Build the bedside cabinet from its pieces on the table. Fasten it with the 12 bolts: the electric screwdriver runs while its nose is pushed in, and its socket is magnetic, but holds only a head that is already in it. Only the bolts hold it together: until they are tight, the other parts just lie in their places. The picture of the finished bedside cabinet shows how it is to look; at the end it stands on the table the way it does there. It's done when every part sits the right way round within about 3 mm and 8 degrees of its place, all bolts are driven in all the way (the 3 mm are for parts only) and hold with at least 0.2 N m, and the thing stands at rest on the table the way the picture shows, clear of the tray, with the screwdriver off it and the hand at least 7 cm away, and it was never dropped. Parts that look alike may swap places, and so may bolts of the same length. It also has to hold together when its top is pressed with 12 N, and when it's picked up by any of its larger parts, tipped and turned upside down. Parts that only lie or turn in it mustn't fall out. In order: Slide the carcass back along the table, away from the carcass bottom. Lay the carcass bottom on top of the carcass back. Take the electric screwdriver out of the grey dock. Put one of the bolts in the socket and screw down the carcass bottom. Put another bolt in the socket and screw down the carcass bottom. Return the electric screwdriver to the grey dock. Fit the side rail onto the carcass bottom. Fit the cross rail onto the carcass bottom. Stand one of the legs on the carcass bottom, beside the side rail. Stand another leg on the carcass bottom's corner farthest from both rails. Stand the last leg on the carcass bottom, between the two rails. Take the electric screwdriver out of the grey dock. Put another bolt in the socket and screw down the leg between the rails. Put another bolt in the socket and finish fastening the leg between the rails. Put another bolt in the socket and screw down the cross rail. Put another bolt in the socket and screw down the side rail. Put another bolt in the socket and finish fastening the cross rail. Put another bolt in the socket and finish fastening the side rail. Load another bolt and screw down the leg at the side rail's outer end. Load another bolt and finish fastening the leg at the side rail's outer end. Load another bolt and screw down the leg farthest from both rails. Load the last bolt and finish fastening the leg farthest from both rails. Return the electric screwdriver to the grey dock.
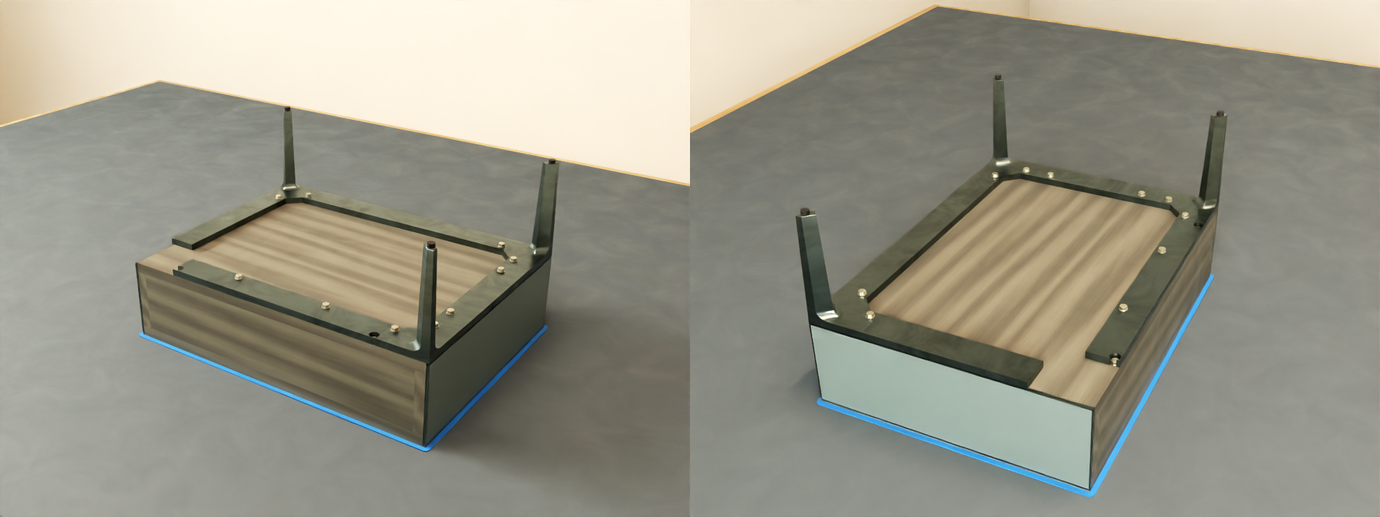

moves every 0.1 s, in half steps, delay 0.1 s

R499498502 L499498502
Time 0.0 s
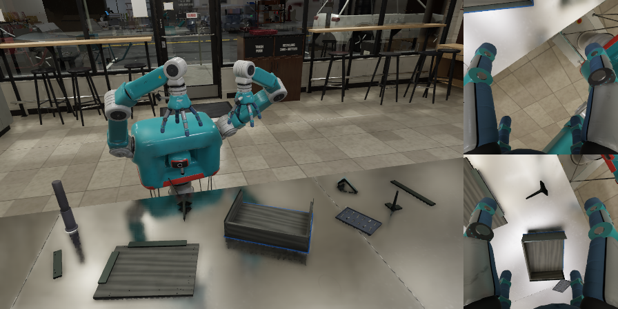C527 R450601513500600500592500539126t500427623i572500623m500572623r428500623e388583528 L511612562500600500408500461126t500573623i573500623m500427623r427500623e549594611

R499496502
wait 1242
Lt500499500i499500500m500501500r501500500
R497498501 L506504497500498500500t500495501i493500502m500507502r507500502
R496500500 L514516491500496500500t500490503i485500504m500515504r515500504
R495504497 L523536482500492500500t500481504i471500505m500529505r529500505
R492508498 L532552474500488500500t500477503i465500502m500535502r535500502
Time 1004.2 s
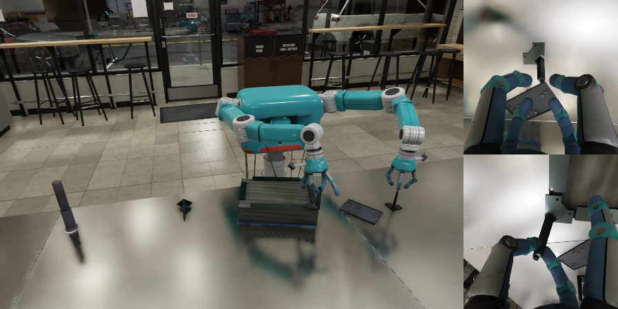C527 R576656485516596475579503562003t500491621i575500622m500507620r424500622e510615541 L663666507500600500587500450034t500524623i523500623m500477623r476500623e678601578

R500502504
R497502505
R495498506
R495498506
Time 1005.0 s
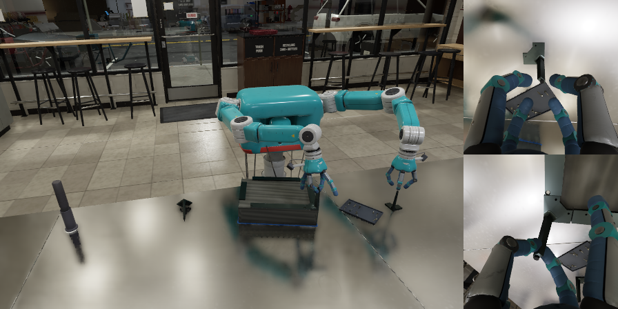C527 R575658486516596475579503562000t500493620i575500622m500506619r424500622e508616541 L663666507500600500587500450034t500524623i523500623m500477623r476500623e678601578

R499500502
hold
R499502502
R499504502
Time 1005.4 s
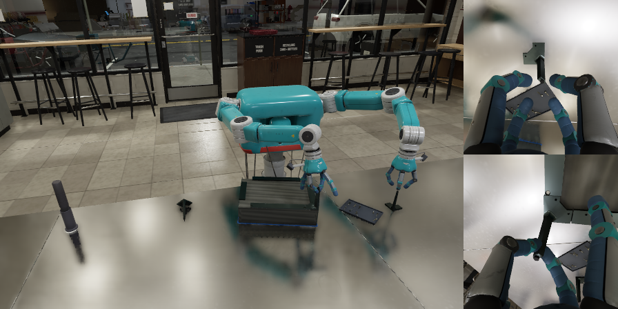C527 R575658486516596475579503562000t500494620i575500622m500505619r424500622e508616541 L663666507500600500587500450034t500524623i523500623m500477623r476500623e678601578

R499496502m500486491
hold
Rm500485490
Rt500509495
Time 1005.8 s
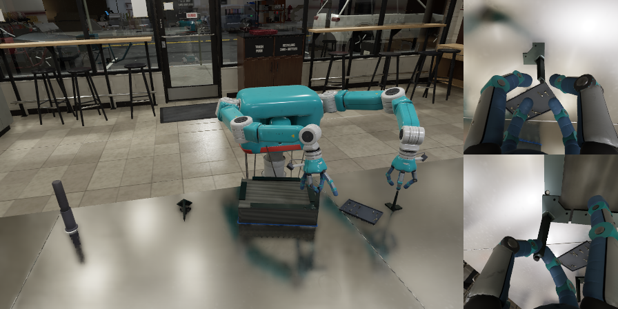C527 R575658486516596475579503562000t500494620i575500622m500505620r424500622e508616541 L663666507500600500587500450034t500524623i523500623m500477623r476500623e678601578

hold
hold
Rm500484489
hold
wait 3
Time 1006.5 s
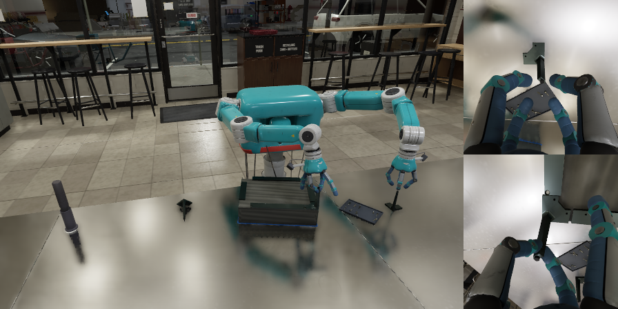C527 R575658486516596475579503562000t500495620i575500622m500505620r424500622e508616541 L663666507500600500587500450034t500524623i523500623m500477623r476500623e678601578

hold
hold
hold
hold
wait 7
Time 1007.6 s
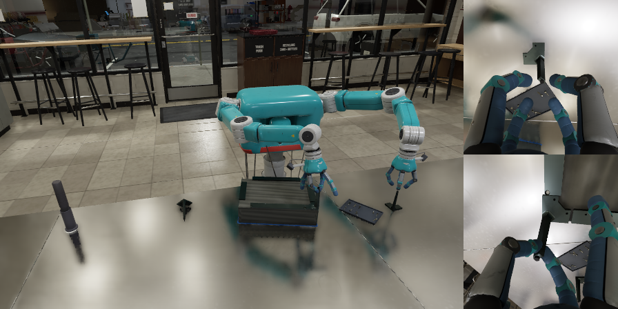C527 R575658486516596475579503562000t500495620i575500622m500505620r424500622e508616541 L663666507500600500587500450034t500524623i523500623m500477623r476500623e678601578

Rm500483488
hold
hold
hold
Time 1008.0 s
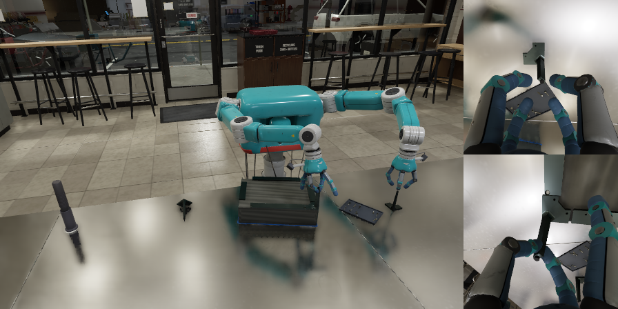C527 R575658486516596475579503562000t500495620i575500622m500505620r424500622e508616541 L663666507500600500587500450034t500524623i523500623m500477623r476500623e678601578

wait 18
Rt500508495
hold
hold
hold
hold
Rm500483487
hold
hold
hold
R499496502
R499492502
R499486502
R499480502
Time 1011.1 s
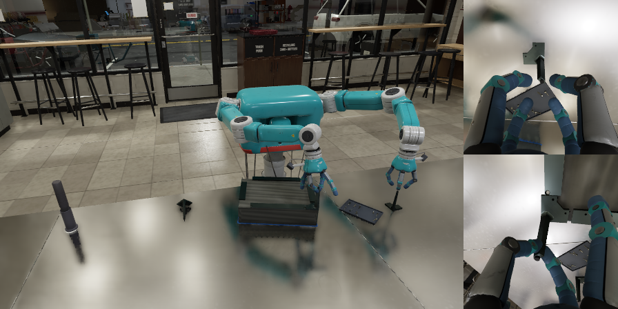C527 R575657486516596475579503562000t500495620i575500622m500505620r424500622e508615541 L663666507500600500587500450034t500524623i523500623m500477623r476500623e678601578

R501482503
R501486503
R501490503
hold
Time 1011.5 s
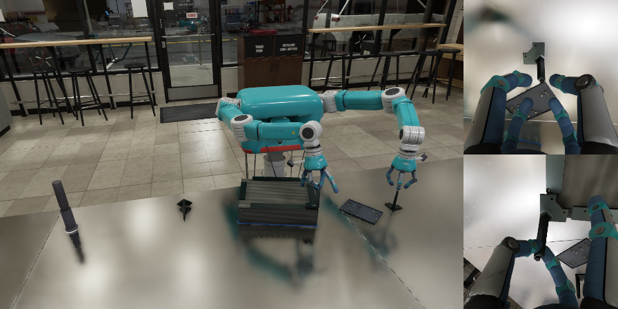C527 R575654486516596475579503562000t500495620i575500622m500505620r424500622e508614541 L663666507500600500587500450034t500524623i523500623m500477623r476500623e678601578

hold
hold
Rm500482487
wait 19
Rm500482486
hold
hold
hold
hold
hold
hold
Rt500508496
hold
hold
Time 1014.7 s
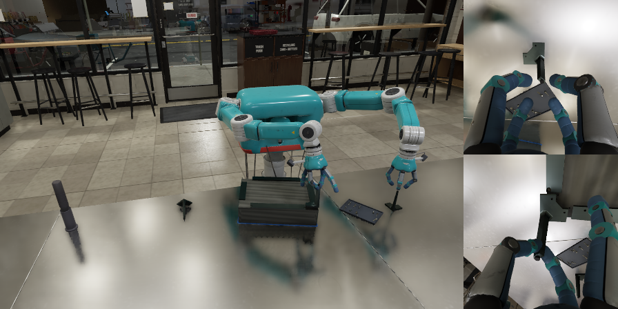C527 R575654486516596475579503562000t500494621i575500622m500505620r424500622e508614541 L663666507500600500587500450034t500524623i523500623m500477623r476500623e678601578

Rt500509495
hold
hold
hold
hold
hold
Rt500510494
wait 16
Rm500482487
hold
hold
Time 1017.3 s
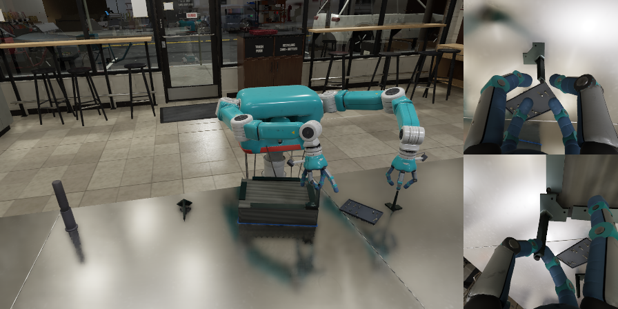C527 R575654486516596475579503562000t500494621i575500622m500505620r424500622e508614541 L663666507500600500587500450034t500524623i523500623m500477623r476500623e678601578

hold
Rm500482486
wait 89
Rm500482487
hold
hold
hold
hold
hold
hold
hold
hold
hold
hold
hold
hold
hold
hold
hold
hold
hold
hold
hold
hold
hold
hold
hold
hold
hold
hold
Rm500482486
hold
hold
hold
hold
hold
hold
hold
R500498500502500501500
R500498500504498500500
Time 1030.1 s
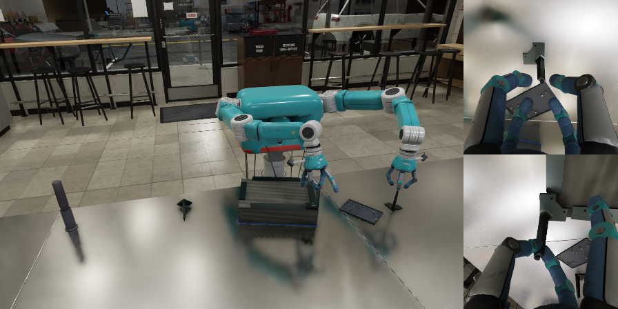C527 R575654486516596475579503562000t500494621i575500622m500505620r424500622e509614541 L663666507500600500587500450034t500524623i523500623m500477623r476500623e678601578

R503498499508496497500
R502500496511496497500
R502502496513496498500
R502502496513498498500
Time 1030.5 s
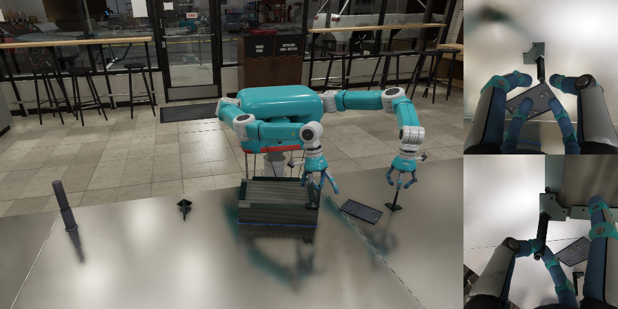C527 R576655486518597482577498564000t500494621i575500622m500505620r424500622e513614542 L663666507500600500587500450034t500524623i523500623m500477623r476500623e678601578

R501502498508498497500
R498500499505498498500
hold
hold
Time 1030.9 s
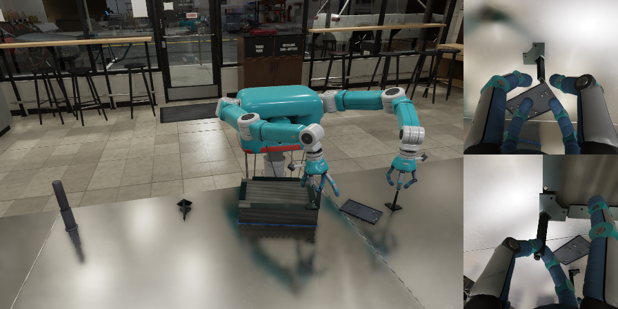C527 R576656485519598489576492564000t500494621i575500622m500505620r424500622e516614543 L663666507500600500587500450034t500524623i523500623m500477623r476500623e678601578

hold
hold
hold
hold
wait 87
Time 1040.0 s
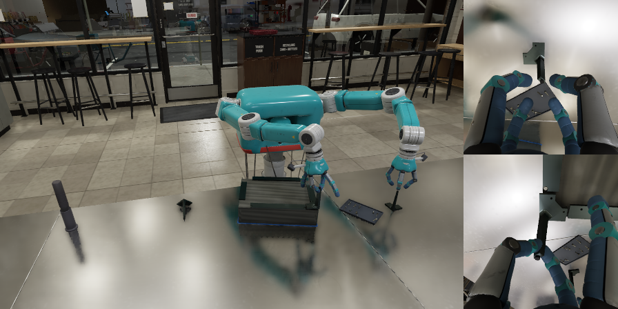C527 R576656485519598489576492564000t500494621i575500622m500505620r424500622e516614543 L663666507500600500587500450034t500524623i523500623m500477623r476500623e678601578

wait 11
R501496503
R503498504
R504498505
R502502505
R500504504
R498502504
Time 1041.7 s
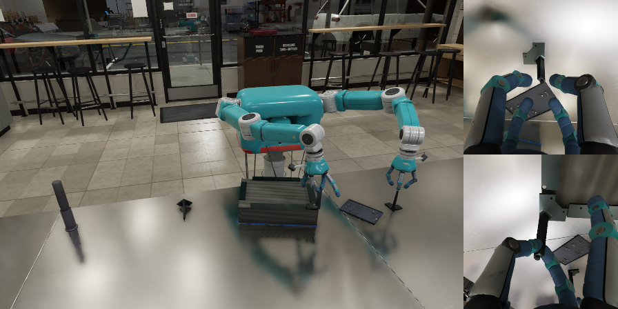C527 R576657485519598489576492564000t500494621i575500622m500505620r424500622e516614543 L663666507500600500587500450034t500524623i523500623m500477623r476500623e678601578

R497498505
R495496506
R495496506
R497498505
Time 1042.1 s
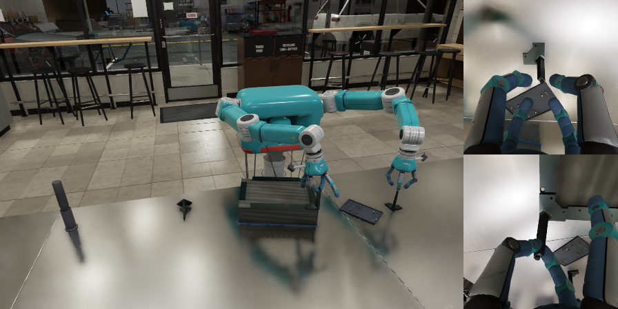C527 R576657486519598489576493564000t500494621i575500622m500505620r424500622e514615543 L663666507500600500587500450034t500524623i523500623m500477623r476500623e678601578

R498500504
R500500500
Rt500511494
R502500501m500482487
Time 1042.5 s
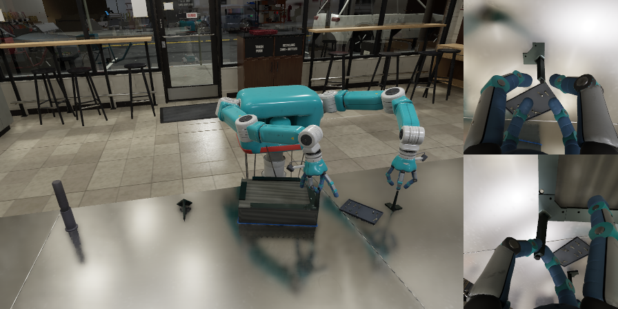C527 R576658486519598489576492564000t500494621i575500622m500504620r424500622e514615542 L663666507500600500587500450034t500524623i523500623m500477623r476500623e678601578

hold
R499496502t500511493
hold
hold
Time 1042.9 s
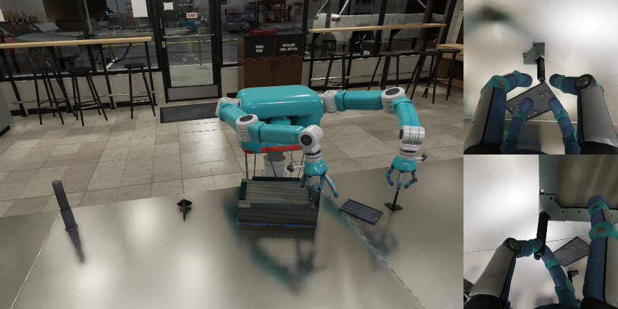C527 R576657486519598489576492564000t500494621i575500622m500505620r424500622e514615542 L663666507500600500587500450034t500524623i523500623m500477623r476500623e678601578

hold
hold
hold
hold
hold
hold
hold
hold
hold
hold
hold
hold
hold
hold
hold
hold
hold
hold
hold
hold
hold
hold
hold
hold
Rm500482487
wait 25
R499494502m500483487
R499488502
R499482502
R499480502
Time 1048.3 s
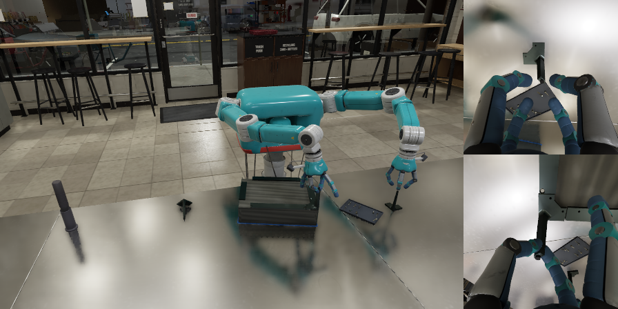C527 R575656486519598489576492564000t500494621i575500622m500505620r424500622e514614543 L663666507500600500587500450034t500524623i523500623m500477623r476500623e678601578

R499482502
R499488502
hold
hold
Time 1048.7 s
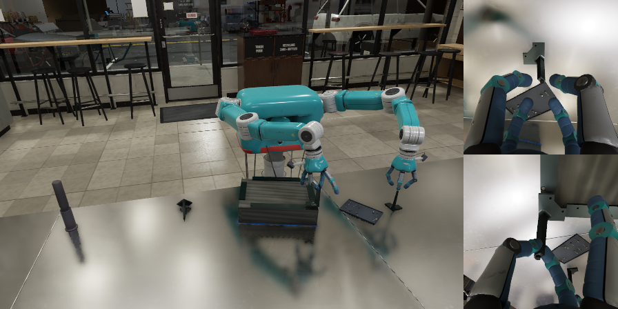C527 R575654486519597489576492564000t500494621i575500622m500505620r424500622e514613543 L663666507500600500587500450034t500524623i523500623m500477623r476500623e678601578

hold
hold
hold
hold
hold
hold
hold
hold
hold
hold
hold
hold
hold
hold
R499496502
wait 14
Rt500511492
hold
hold
Rt500511493
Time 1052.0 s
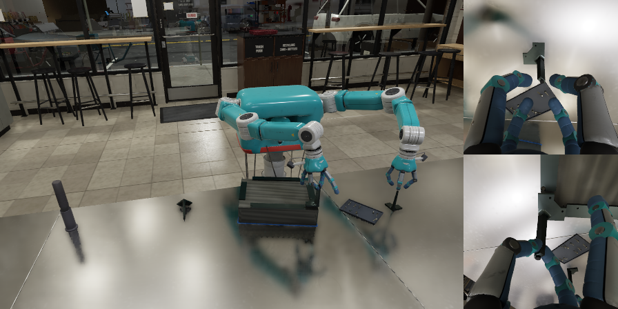C527 R575654486519598489576492564000t500494621i575500622m500505620r424500622e514613543 L663666507500600500587500450034t500524623i523500623m500477623r476500623e678601578

Rm500483488
hold
hold
hold
hold
hold
hold
hold
hold
hold
hold
hold
hold
hold
hold
hold
hold
hold
hold
hold
hold
hold
hold
hold
hold
hold
hold
hold
hold
hold
hold
hold
hold
hold
hold
hold
hold
hold
hold
hold
hold
hold
hold
hold
Rm500483487
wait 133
R500498500
R500500500
R502502501503500499500
R503506499
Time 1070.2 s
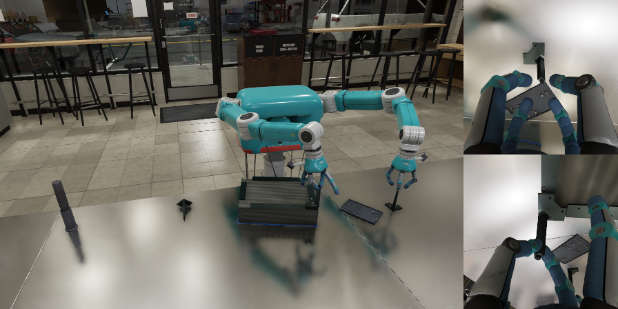C527 R575655486519598490576492564000t500494621i575500622m500505620r424500622e515613543 L663666507500600500587500450034t500524623i523500623m500477623r476500623e678601578

R504504500503498499500
R502502501
hold
hold
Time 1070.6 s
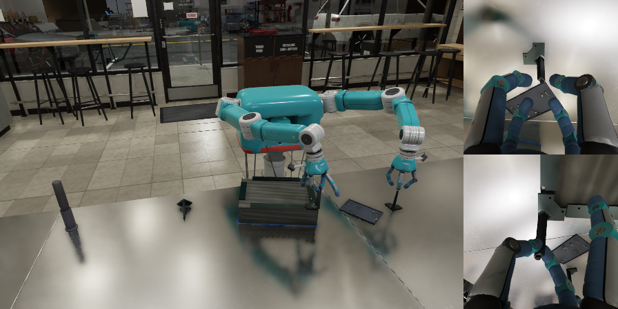C527 R576656485520598491576491565000t500494621i575500622m500505620r424500622e517613544 L663666507500600500587500450034t500524623i523500623m500477623r476500623e678601578

hold
hold
hold
hold
hold
hold
hold
hold
hold
hold
hold
hold
hold
hold
hold
hold
hold
hold
hold
hold
hold
hold
hold
hold
hold
hold
hold
hold
hold
hold
hold
hold
hold
hold
hold
hold
hold
hold
hold
hold
hold
hold
hold
hold
hold
hold
hold
hold
hold
hold
hold
hold
Rm500482487
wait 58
R501498503
hold
R500500504
R500502504
hold
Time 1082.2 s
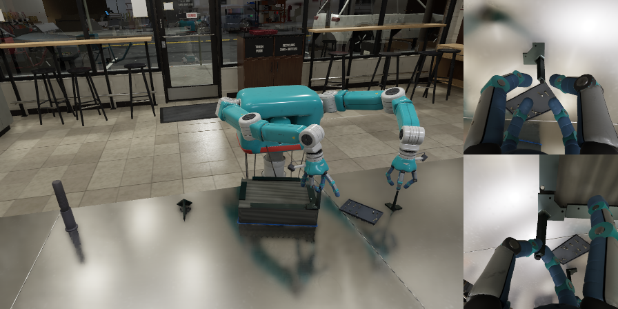C527 R576657486520598491576491565000t500494621i575500622m500505620r424500622e517614544 L663666507500600500587500450034t500524623i523500623m500477623r476500623e678601578

R498500504502500501500
R497498505
R496496507
hold
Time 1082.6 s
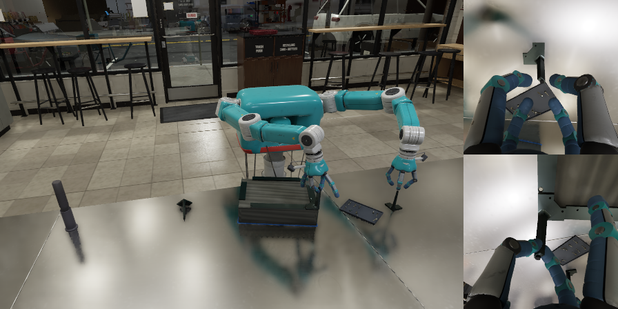C527 R576657486519598492576490565000t500494621i575500622m500505620r424500622e517614544 L663666507500600500587500450034t500524623i523500623m500477623r476500623e678601578

R498498504t500512493m500484489
R499500502
R497500501
R497500501t500512492m500483488
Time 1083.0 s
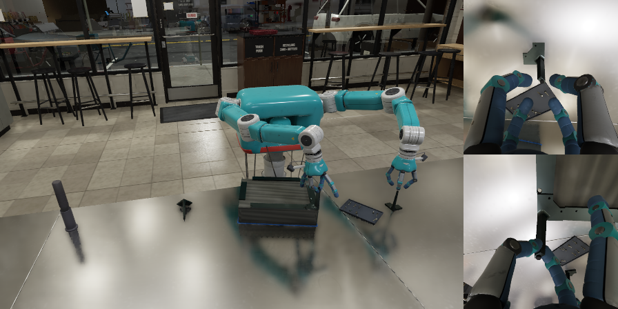C527 R576657487519598492576490565000t500495621i575500622m500505621r424500622e515615543 L663666507500600500587500450034t500524623i523500623m500477623r476500623e678601578

R499502502
R500504500
R499496502
hold
Rt500511493
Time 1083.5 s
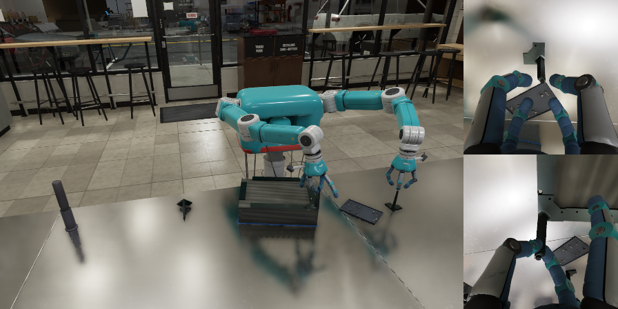C527 R575657486519598492576490565000t500495621i575500622m500505621r424500622e515615543 L663666507500600500587500450034t500524623i523500623m500477623r476500623e678601578

hold
hold
hold
hold
hold
hold
hold
hold
Rm500482487
hold
hold
hold
hold
hold
hold
hold
hold
hold
hold
hold
hold
hold
hold
hold
hold
hold
hold
hold
hold
hold
hold
hold
hold
hold
hold
hold
hold
hold
hold
hold
hold
hold
hold
hold
hold
hold
hold
hold
hold
hold
hold
hold
hold
hold
Rm500481486
hold
hold
hold
hold
hold
hold
hold
hold
hold
hold
hold
hold
hold
hold
hold
hold
hold
hold
Rt500510494
hold
hold
Rt500511493
hold
hold
hold
hold
hold
hold
hold
hold
hold
hold
hold
hold
hold
hold
hold
hold
hold
hold
hold
hold
Rm500482487
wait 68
R499496502
R499494502
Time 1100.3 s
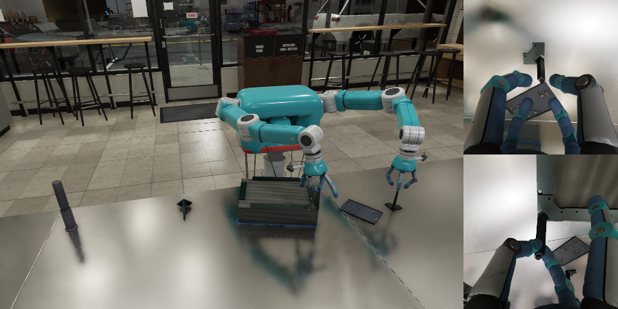C527 R575657486519598492576490565000t500495621i575500622m500504621r424500622e515615543 L663666507500600500587500450034t500524623i523500623m500477623r476500623e678601578

R497494501
R497496501
hold
R499498502
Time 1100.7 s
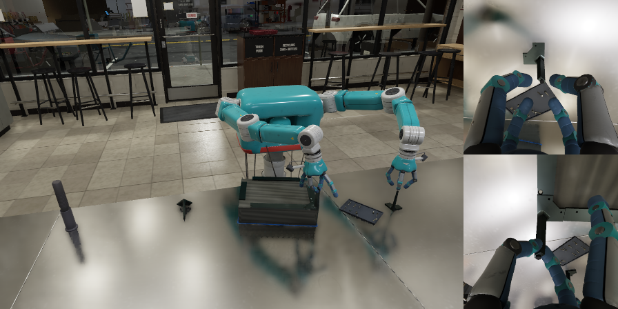C527 R575657486519598492576490565000t500495621i575500622m500504621r424500622e515615543 L663666507500600500587500450034t500524623i523500623m500477623r476500623e678601578

R499498502
R499500502
R501500503
R501502503
R501504503
R499496502
R499496502
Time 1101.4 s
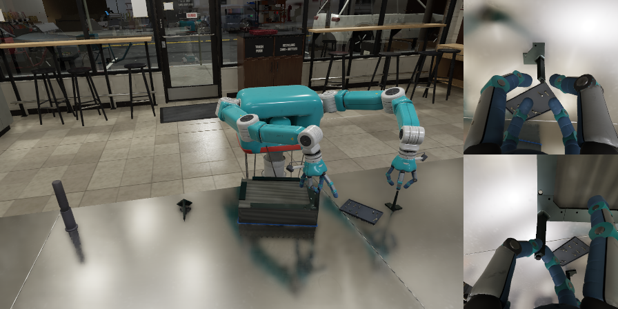C527 R575658486519598492576490565000t500495621i575500622m500504621r424500622e515615543 L663666507500600500587500450034t500524623i523500623m500477623r476500623e678601578

hold
hold
hold
hold
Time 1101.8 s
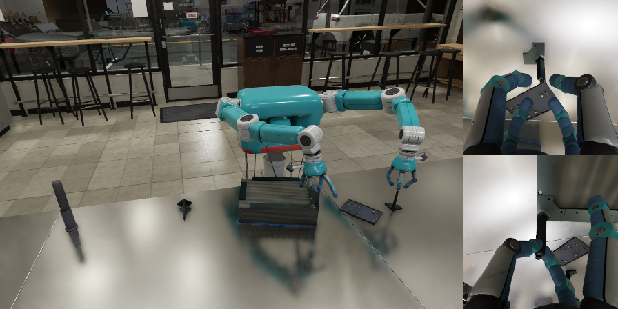C527 R575657486519598492576490565000t500495621i575500622m500505621r424500622e515615543 L663666507500600500587500450034t500524623i523500623m500477623r476500623e678601578

hold
hold
hold
hold
hold
hold
hold
Rt500512492
hold
hold
hold
hold
hold
hold
hold
hold
hold
hold
hold
hold
hold
hold
hold
hold
hold
hold
hold
hold
hold
hold
hold
hold
hold
hold
hold
hold
hold
hold
hold
hold
hold
hold
hold
hold
hold
hold
hold
hold
hold
hold
hold
hold
hold
hold
hold
hold
hold
hold
hold
hold
hold
hold
hold
hold
Rm500483487
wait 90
Rt500508495m500488492
R501498503t500502499m500497498
Rt500499500m500501500
Rt500497500m500502500
Rt500496500m500503500
Rt500494500i503500499m500506500r497500499
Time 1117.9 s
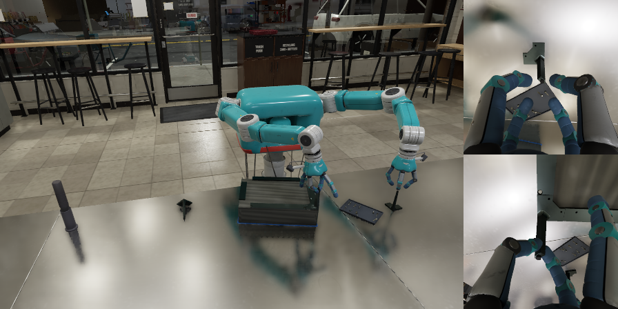C527 R575657486519598492576490565001t500492622i575500622m500507621r424500622e515615543 L663666507500600500587500450034t500524623i523500623m500477623r476500623e678601578

Rt500488501i511500494m500512501r489500494
Ri515500491m500511502r485500491
Rt500493501i513500491m500509502r486500491
Ri511500492r489500492
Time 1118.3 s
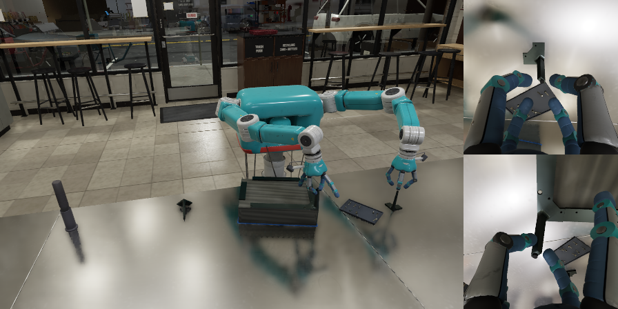C527 R575658486519598492576490565022t500481622i587500616m500517622r414500616e515615543 L663666507500600500587500450034t500524623i523500623m500477623r476500623e678601578

R499494502r493500494
R499490502t500499500i505500496
R499482502m500501500r497500498
R499468502
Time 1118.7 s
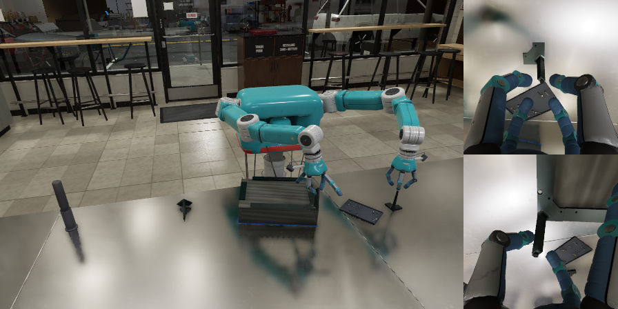C527 R575657486519598492576490565027t500480623i595500610m500520623r405500610e515614543 L663666507500600500587500450034t500524623i523500623m500477623r476500623e678601578

R500458500t500497500i501500499m500503500
R501454503
R501458503m500503500
R499470502i501500499
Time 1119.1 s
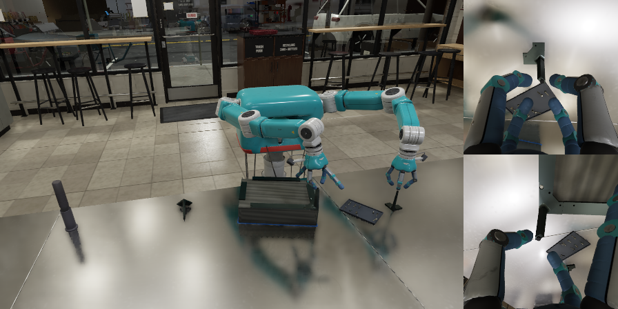C527 R575649486519598492576490565031t500477623i595500609m500522623r404500608e517610544 L663666507500600500587500450034t500524623i523500623m500477623r476500623e678601578

R501482503
R501490503i502500498
hold
hold
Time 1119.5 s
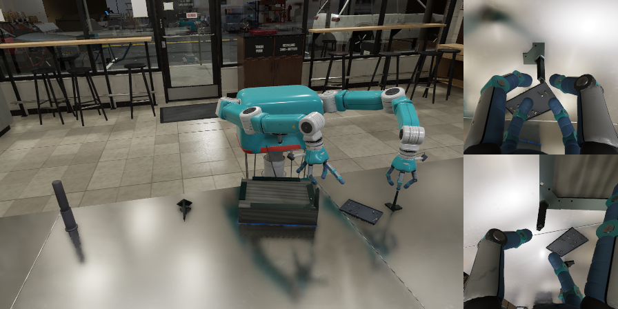C527 R575645486519598492576490565034t500477623i595500610m500524623r404500609e518608545 L663666507500600500587500450034t500524623i523500623m500477623r476500623e678601578

hold
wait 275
R499498502498500499500
R499502502496502498500
R496510503495502497500
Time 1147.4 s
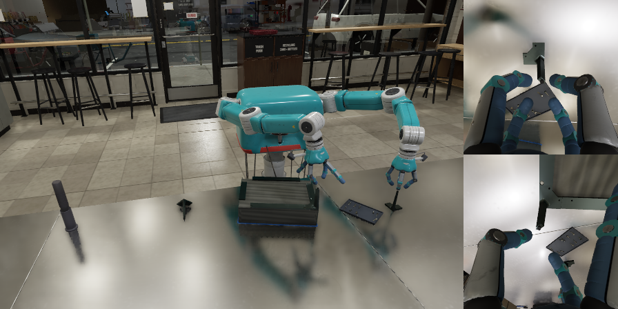C527 R575646486520598491576491564034t500477623i595500610m500524623r404500609e516608544 L663666507500600500587500450034t500524623i523500623m500477623r476500623e678601578

R493520505488502496500
R490528506481504493500
R489536508480504492500
R493538505483504493500
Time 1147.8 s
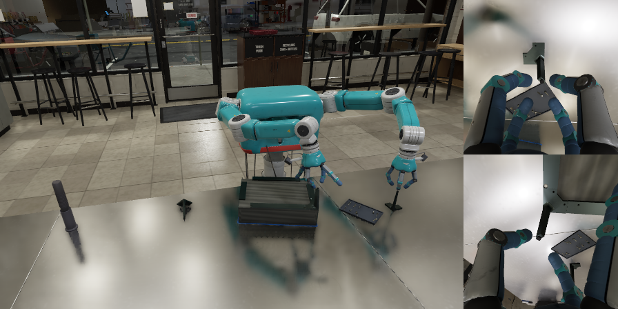C527 R574652487524595478577495563034t500477623i595500610m500524623r404500609e503616540 L663666507500600500587500450034t500524623i523500623m500477623r476500623e678601578

R501534503489502494500
R505526498
R505518496
R505510496
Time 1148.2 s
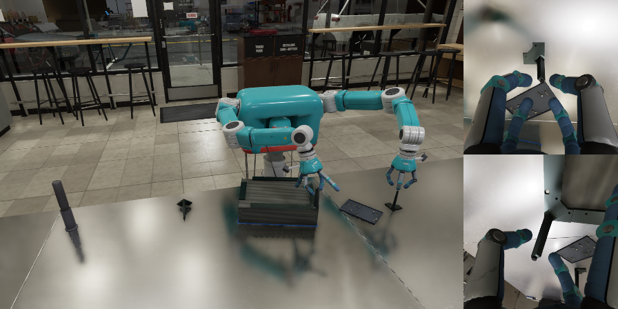C527 R574659486526593474578496563034t500477623i595500610m500524623r404500609e500621539 L663666507500600500587500450034t500524623i523500623m500477623r476500623e678601578

hold
R500498500
Rt500503500m500497500
Rt500504500m500496500
Rt500504500m500496500
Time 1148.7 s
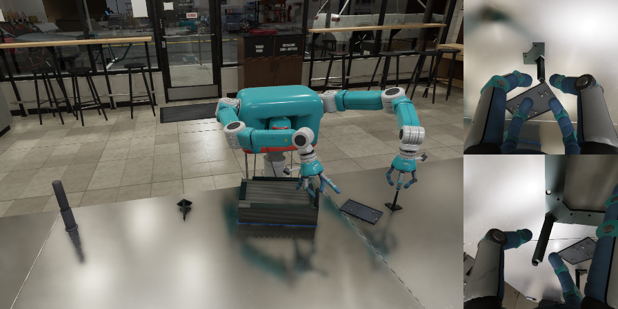C527 R574660486526593474578496563031t500478623i595500610m500523623r404500609e501621539 L663666507500600500587500450034t500524623i523500623m500477623r476500623e678601578

Rt500504500m500496500
Rt500501500i501500499
Rt500506497i500500499m500491496r502500502
Rt500512494i498500502m500483491r505500504
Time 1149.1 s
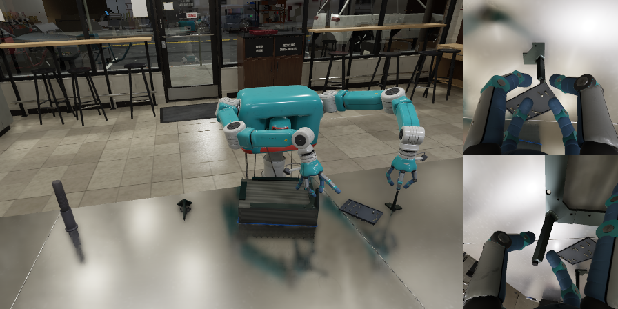C527 R575659486526593474578496563023t500482623i594500610m500518623r404500609e501621539 L663666507500600500587500450034t500524623i523500623m500477623r476500623e678601578

Rt500515492i495500504m500479488r505500504
Rt500510495i495500504m500485492r505500504
Rt500505498i494500504m500493497r505500504
Rt500506497m500492496r505500504
